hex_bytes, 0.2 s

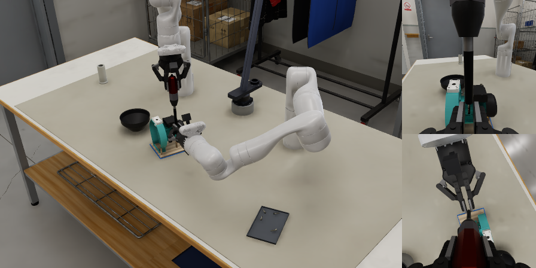R -129 757 1496, 0 100 0, -98 0 -18, 30. L -119 927 1476, -41 12 90, 91 0 41, 10. Camera 1095, -2 54 84, 100 4 0

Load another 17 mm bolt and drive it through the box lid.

800800800800800800C647FE8027DB800800800D58
